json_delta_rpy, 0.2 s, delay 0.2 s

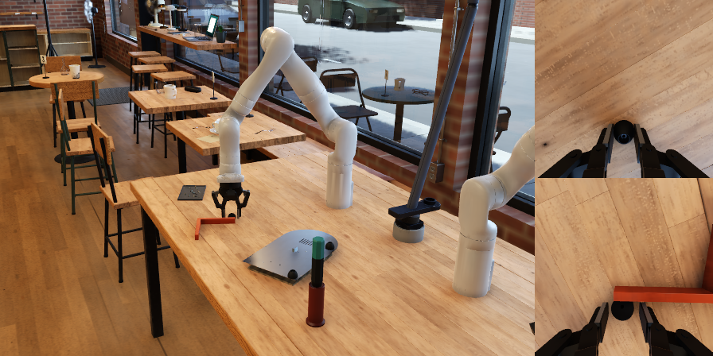R 476 -378 792, 0 0 -100, 93 -37 0, 42. L 145 691 787, 0 0 -100, -50 -87 0, 27. Camera 1146 1254 1576, -42 -84 -35, -90 44 0

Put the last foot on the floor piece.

{"right": {"position": {"x": 0.0, "y": 0.0, "z": 0.2}, "grip": 0.00}, "left": {"grip": 0.00}}
